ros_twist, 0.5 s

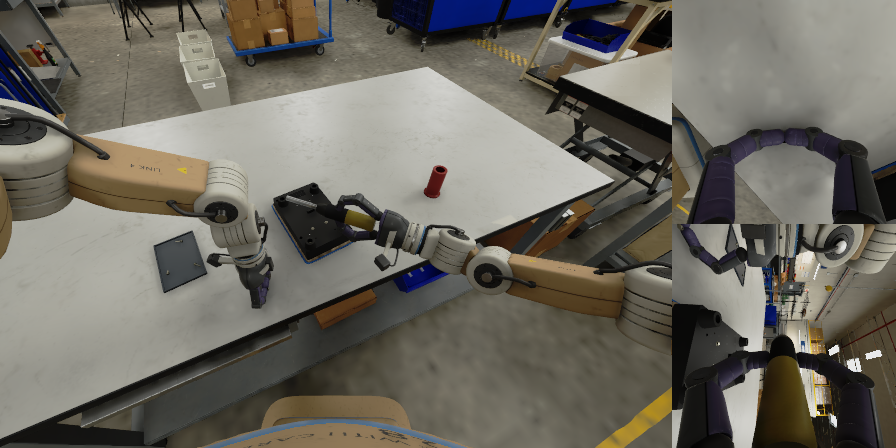R 479 2 157, 39 92 3, -1 -3 100, 23, tips 0 -21 130, 0 18 131. L 382 161 -4, 0 0 -100, 100 -2 0, 0, tips 0 8 128, 0 -7 128. Base. Head 0 50. Camera 102 -1 572, 64 0 -77, 0 -100 0

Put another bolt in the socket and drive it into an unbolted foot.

right_twist: {linear: {x: 0.000, y: 0.000, z: 0.000}, angular: {x: 0.00, y: 0.00, z: 0.00}}
right_gripper: {position: 0.008}
right_thumb: {thumb_x: 0.000, thumb_y: 0.000, thumb_z: 0.000}
right_index: {index_x: 0.000, index_y: 0.000, index_z: 0.000}
left_twist: {linear: {x: 0.000, y: 0.000, z: -0.002}, angular: {x: 0.00, y: 0.00, z: 0.00}}
left_gripper: {position: 0.000}
left_thumb: {thumb_x: 0.000, thumb_y: -0.005, thumb_z: -0.001}
left_index: {index_x: 0.000, index_y: 0.006, index_z: 0.000}
cmd_vel: {linear: {x: 0.000, y: 0.000}, angular: {z: 0.000}}
head: {pan: 0.00, tilt: 0.00}
